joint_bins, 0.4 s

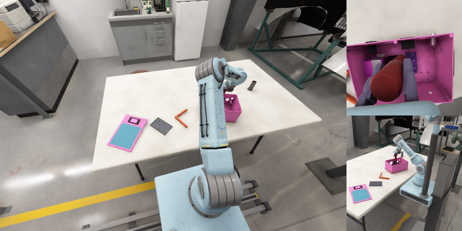R joints 10 61 -49 82 64 52 95, 624 -389 962, 42 -17 -89, -29 -96 5, 34. Torso joints 586. Base. Camera 13 166 1568, 61 -16 -78, -25 -97 0

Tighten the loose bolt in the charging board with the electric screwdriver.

128 129 128 127 128 128 128 0 128 128 128 128
